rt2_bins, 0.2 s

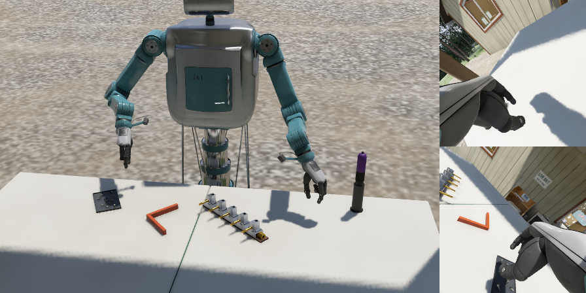R 445 -270 905, 21 4 -98, 96 17 21, 25, tips 15 19 124, 15 75 125, 6 44 74. L 510 455 840, 4 -2 -100, -63 -78 -1, 18, tips 15 -24 124, 15 -70 126, 6 -44 74. Base. Camera 2177 397 1841, -89 -15 -43, -16 99 -2

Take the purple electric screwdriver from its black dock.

0 128 128 128 128 128 128 189 128 128 128 128 128 128 128 128 128 128 128 128 128 128 128 206 128 128 128 128 128 128 128 128 128 124 140 128
